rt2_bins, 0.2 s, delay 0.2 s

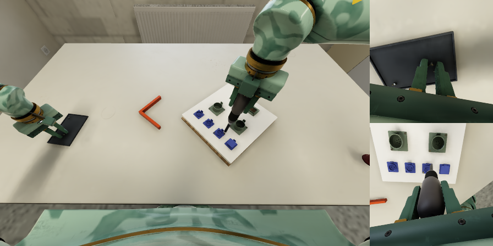R 419 -157 211, 0 0 -100, -57 -82 0, 34. L 428 505 23, 0 1 -100, -84 54 0, 15. Base. Head 0 58. Camera 173 0 509, 53 0 -85, 0 -100 0

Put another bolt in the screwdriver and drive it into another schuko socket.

0 128 128 128 128 128 128 255 128 128 127 128 128 128 221 128 128 128 128 128
